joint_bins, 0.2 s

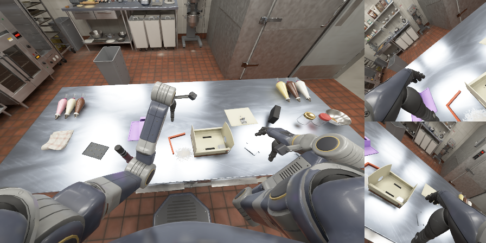R joints 59 13 -1 129 35 -115 -36, 311 -377 314, 0 0 -100, 100 0 0, 96, tips 15 -12 123, 21 106 124, 4 106 125, -13 107 122, -28 104 102. L joints -24 38 -5 94 -14 -98 23, 531 17 328, 0 0 -100, -100 0 0, 96, tips 15 12 123, 21 -106 124, 4 -106 125, -13 -107 122, -28 -104 102. Torso joints 710. Base. Camera 107 -3 802, 59 -5 -80, -7 -100 0

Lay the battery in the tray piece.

129 128 129 126 129 128 127 255 128 128 128 128 128 128 128 128 128 128 128 128 128 128 128 127 129 127 127 127 128 129 255 128 128 128 128 128 128 128 128 128 128 128 128 128 128 128 128 126 108 131
